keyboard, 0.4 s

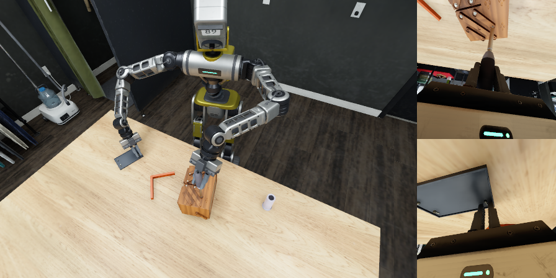R -450 980 678, 31 86 -40, 78 1 62, 9. L -63 719 356, -32 83 -45, 81 0 -58, 29. Base. Camera 1000, -3 78 62, 100 3 0

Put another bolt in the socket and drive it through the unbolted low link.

R> f1 w1 x3 L> x10
